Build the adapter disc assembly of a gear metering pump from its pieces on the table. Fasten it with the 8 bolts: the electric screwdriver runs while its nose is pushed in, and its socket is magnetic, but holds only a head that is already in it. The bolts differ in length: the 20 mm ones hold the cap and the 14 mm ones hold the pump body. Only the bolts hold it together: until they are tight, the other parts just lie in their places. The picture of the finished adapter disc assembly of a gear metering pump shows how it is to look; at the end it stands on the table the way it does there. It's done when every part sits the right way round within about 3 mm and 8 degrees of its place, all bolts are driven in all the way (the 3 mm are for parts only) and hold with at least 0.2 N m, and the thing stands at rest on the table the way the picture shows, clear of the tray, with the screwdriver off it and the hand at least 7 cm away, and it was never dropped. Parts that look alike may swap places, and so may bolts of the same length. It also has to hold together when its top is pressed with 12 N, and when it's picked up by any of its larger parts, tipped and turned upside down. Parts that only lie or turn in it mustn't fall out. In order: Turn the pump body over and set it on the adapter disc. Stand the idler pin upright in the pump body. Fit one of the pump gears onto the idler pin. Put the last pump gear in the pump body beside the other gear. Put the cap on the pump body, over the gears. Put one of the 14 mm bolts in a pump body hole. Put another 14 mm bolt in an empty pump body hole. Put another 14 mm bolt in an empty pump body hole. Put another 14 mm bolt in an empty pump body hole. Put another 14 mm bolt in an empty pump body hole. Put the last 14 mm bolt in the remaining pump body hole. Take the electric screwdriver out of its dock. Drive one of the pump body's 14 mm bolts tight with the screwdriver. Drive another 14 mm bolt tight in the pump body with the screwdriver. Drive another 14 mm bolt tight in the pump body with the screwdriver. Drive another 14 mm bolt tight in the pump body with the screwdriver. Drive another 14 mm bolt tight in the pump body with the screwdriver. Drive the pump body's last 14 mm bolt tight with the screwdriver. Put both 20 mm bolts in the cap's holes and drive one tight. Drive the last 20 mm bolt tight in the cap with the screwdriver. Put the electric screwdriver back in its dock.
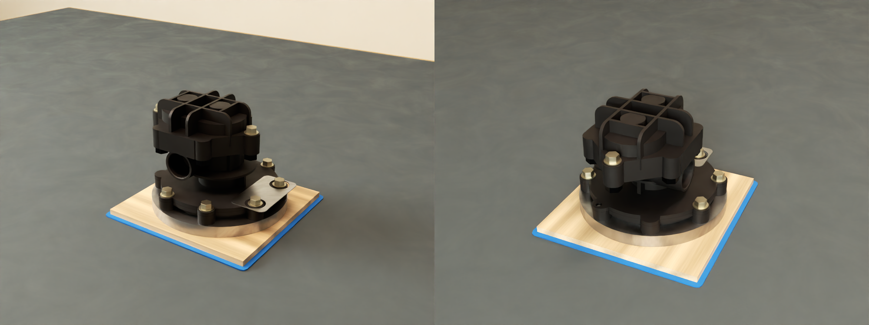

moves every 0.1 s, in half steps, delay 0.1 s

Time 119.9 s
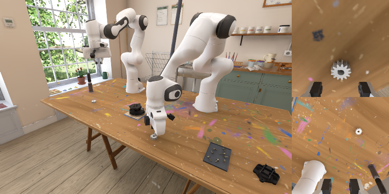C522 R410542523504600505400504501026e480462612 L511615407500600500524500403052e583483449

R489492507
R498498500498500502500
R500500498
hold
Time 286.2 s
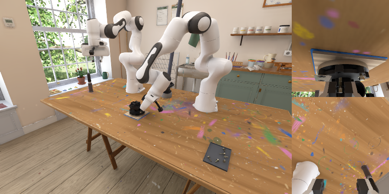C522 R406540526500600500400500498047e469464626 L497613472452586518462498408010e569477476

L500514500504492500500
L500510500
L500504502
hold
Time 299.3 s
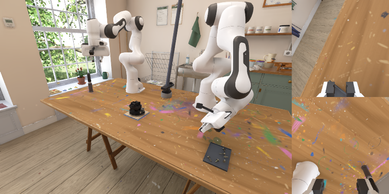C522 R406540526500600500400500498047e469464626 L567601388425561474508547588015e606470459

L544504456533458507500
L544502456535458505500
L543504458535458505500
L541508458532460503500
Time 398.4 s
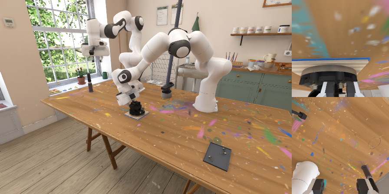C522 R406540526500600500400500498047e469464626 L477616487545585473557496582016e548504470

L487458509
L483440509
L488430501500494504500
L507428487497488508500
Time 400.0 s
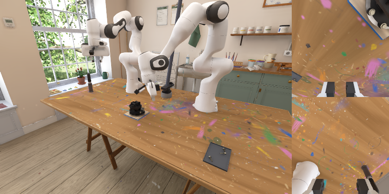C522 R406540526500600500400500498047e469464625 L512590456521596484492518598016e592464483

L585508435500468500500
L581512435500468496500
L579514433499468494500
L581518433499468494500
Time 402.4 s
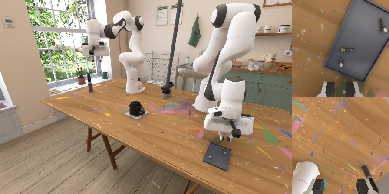C522 R406540526500600500400500498047e469464626 L595612386496598480402500519016e613472453

hold
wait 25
L500504500
L498518498
L497532494500502500500
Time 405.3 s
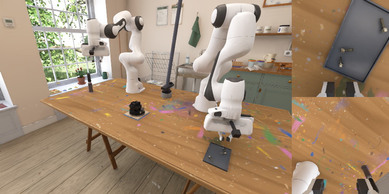C522 R406540526500600500400500498047e469464626 L595613386496598480402500519016e612473453

L497536492
L499532492
L498528496
L498522496
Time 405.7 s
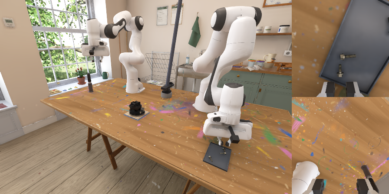C522 R406540526500600500400500498047e470464626 L594619385496598480402500520016e610477447

L498512498
L500504500
L500502500
hold
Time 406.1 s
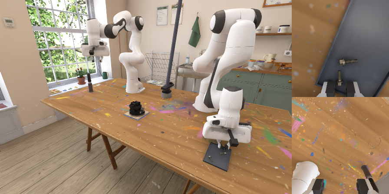C522 R406540526500600500400500498047e470464626 L594622385496598480402500520016e608480444

L500502500
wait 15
L500502500500500500484
hold
hold
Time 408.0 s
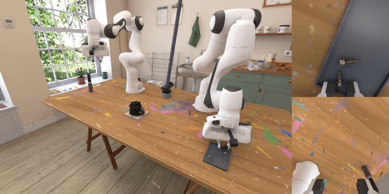C522 R406540526500600500400500498047e469464626 L594623385496598480402500520016e608480444

hold
L500510502
L500500498500500500500
hold
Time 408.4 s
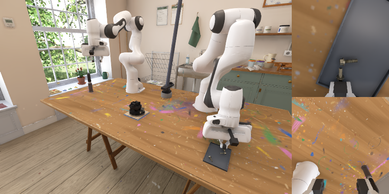C522 R406540526500600500400500498047e469464626 L594622384496598479402500520000e608479444

hold
hold
hold
hold
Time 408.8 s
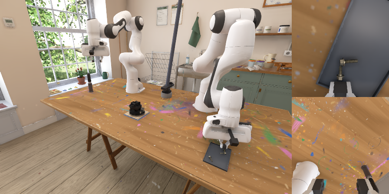C522 R406540526500600500400500498047e469464626 L594622384496598479402500520000e608479444

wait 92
L500498500500500500516
L500490500500502500500
L500480500
L500474498500504500500
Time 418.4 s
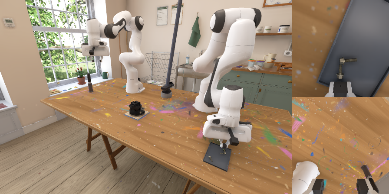C522 R406540526500600500400500498047e469464626 L594620384496598479402500520006e608479445

L498476498500506500500
L500486498
hold
hold
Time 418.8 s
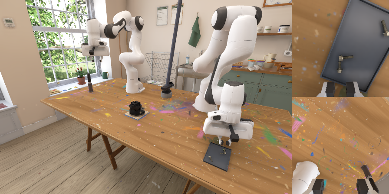C522 R406540526500600500400500498047e469464626 L594616384495598479403500523016e611476448

hold
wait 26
L500508500
L502518498
L502524498
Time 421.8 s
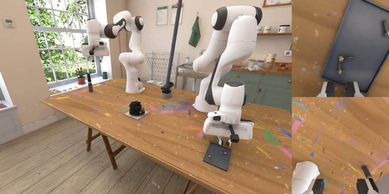C522 R406540526500600500400500498047e470464626 L594618384495598479403500523016e611476448

L500520496
L498518496
L500516496
L500512496
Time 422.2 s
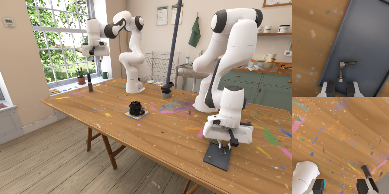C522 R406540526500600500400500498047e470464626 L594621383495598479403500523016e610479444

L500506498
L500502500
hold
L500502500
hold
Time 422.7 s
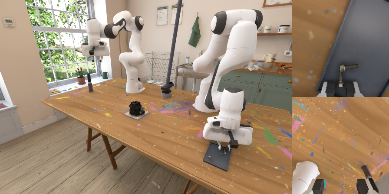C522 R406540526500600500400500498047e469464626 L594623383495598479403500523016e609481443

hold
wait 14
L500500500500500500484
hold
hold
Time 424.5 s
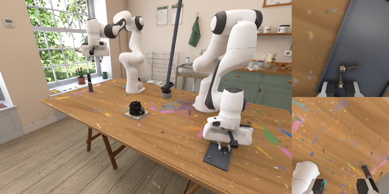C522 R406540526500600500400500498047e469464626 L594623383495598479403500523011e609481442

hold
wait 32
L500492502
L500480502500498500500
L500476502500490500500
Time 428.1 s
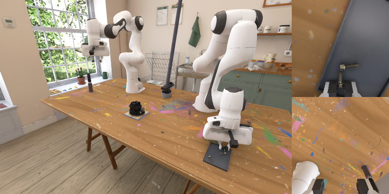C522 R406540526500600500400500498047e469464626 L594622383495598479403500523010e609480443

L498486500500478500500
L494496503500468500500
L492498503500462500500
L494498503500458500500
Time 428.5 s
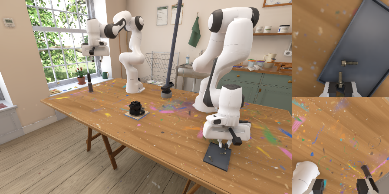C522 R406540526500600500400500498047e469464626 L593620383498598479400499505010e606478446

L494500503500456498500
L494502503500456498500
L492500503500458498500
L494500503500458498500
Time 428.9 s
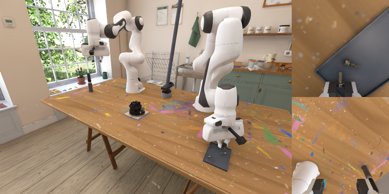C522 R406540526500600500400500498047e470464626 L592620384505598480404499473010e598478449

L492498501500458498500
L494502503500464500500
L494504503500472500500
L496510502500482498500
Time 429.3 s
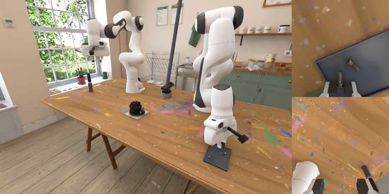C522 R406540526500600500400500498047e470464626 L591620384511598482416500447010e591478451

L496516500500492498500
L498518500
hold
L500504500
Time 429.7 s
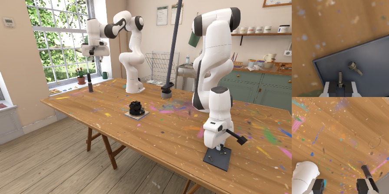C522 R406540526500600500400500498047e469464626 L590623385513598483419500442010e588480450

hold
L502502500500500500514
L500500500500500500505
hold
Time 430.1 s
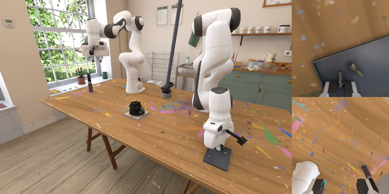C522 R406540526500600500400500498047e469464626 L590623385513598483419500442010e588481450

hold
hold
hold
hold
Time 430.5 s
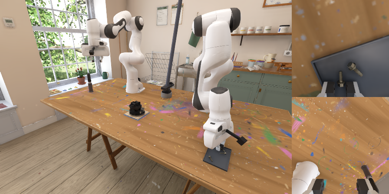C522 R406540526500600500400500498047e469464626 L590623385513598483419500442015e588481450

hold
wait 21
L500498500
L500484500498500500500
L500470500496500498500
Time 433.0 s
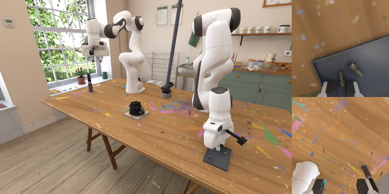C522 R406540526500600500400500498047e469464626 L590623385513598483419500442015e588481450

L498464502487500491500
L497464506476500482500
L495472508468500477500
R500500500 L495478506462502473500
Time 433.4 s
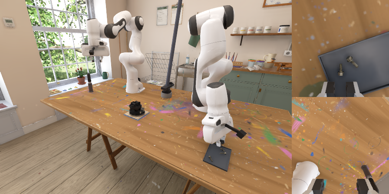C522 R406540526500600500400500498047e469464626 L590616385518595474419500442015e580478458

L494486504459502471500
L492492503461502471500
L494502503468500477500
L496508502476502482500
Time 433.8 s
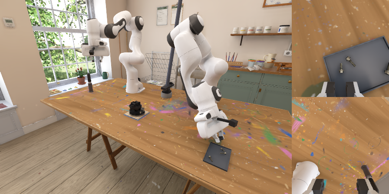C522 R406540526500600500400500498047e470464626 L589613387534580451418500442015e553493476

L500510502485502487500
hold
L500502500498500498500
hold
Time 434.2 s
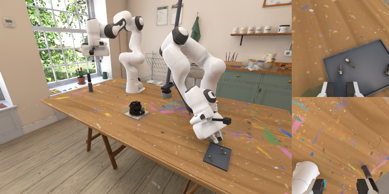C522 R406540526500600500400500498047e470464626 L589614387540571442418500443015e542506486

hold
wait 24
L504508496
L509518489
L513524483
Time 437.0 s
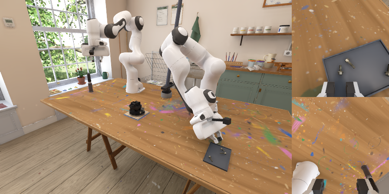C522 R406540526500600500400500498047e470464626 L589615387540571442418500443015e542507485

L511524483
L511522485
L509518489
L505512494
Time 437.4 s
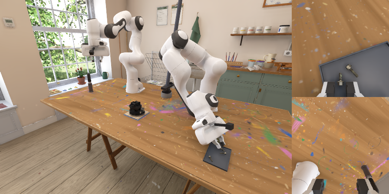C522 R406540526500600500400500498047e470464626 L591620383541571442418500443015e541511479

L502506496
L500504498
hold
L500502500
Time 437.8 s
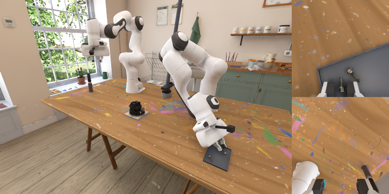C522 R406540526500600500400500498047e470464626 L592622382540571442418500443015e541513477

L500502500
hold
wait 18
L500500500500500500484
hold
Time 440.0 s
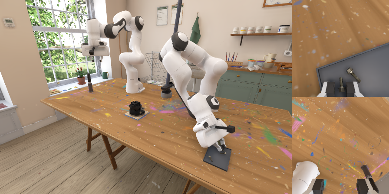C522 R406540526500600500400500498047e470464626 L592622382540571442418500443015e541514477

hold
hold
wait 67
L500498500
L500484500
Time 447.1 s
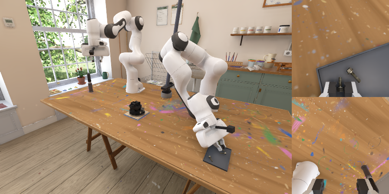C522 R406540526500600500400500498047e470464626 L592622382540571442418500443010e541514477

L500466500
L494448501502502500500
L484434499504506500500
L470420503508510497500
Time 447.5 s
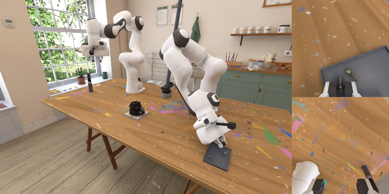C522 R406540526500600500400500498047e469464626 L592616382540571442417501444010e543508479

L459412510512512497500
L441416515518518496500
L427428518524526494500
L414448523527532492500e566430547
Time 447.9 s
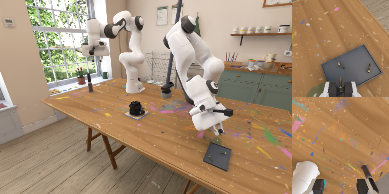C522 R406540526500600500400500498047e469464625 L583599384535575444412507453010e553489490

L404466528527538490500
L398480531527542488500
L396486529527544486500
L396492527525544486500
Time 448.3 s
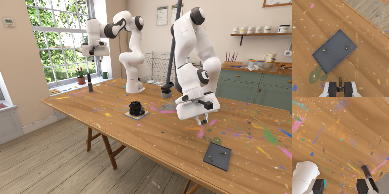C522 R406540526500600500400500498047e469464625 L564590389527583452404521481010e566476497

R500500500 L398496523525544484500
L401500520523544482500e512492479
L403500520522546480500
L405502520522546480500
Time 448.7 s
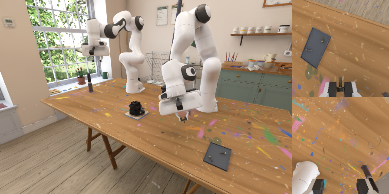C522 R406540526500600500400500498047e470464626 L543590394524588459407534517010e571473494

L409502516522544478500e480514482
L411502514522542476500
L411500514522542476500
L413498513522542476500
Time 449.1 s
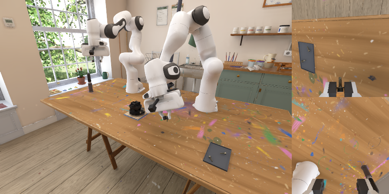C522 R406540526500600500400500498047e470464626 L523590398527590465426543552010e567475490

L415498515522542474500
L417498517522540474500e459536493
L421496519522540476500
L421492521522542476500
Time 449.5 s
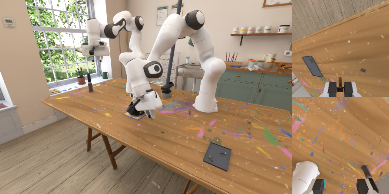C522 R406540526500600500400500498047e470464626 L505590401534589471455543578010e560482487

L425488520522540474500
L428486524522540474500
L432486528522540476500e467540495
L441486533522538480500
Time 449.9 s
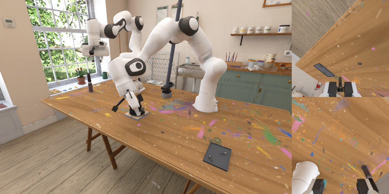C522 R406540526500600500400500498047e470464626 L489587405542587474489534593010e553489485

L451492536521536482500e487524485
L459492536517532485500e502510456
L463492541515528487500e515502437
L468486543515528491500e522502430
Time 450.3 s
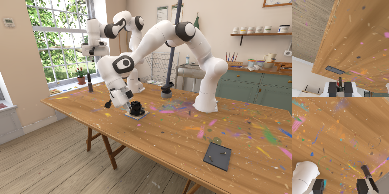C522 R406540526500600500400500498047e470464626 L478586413547584474519519596010e550494481

L470484545515528491500e522506430
L476486550515528493500e522510434
L479488562515530493500e523512436
L484488574515532493500e523516438
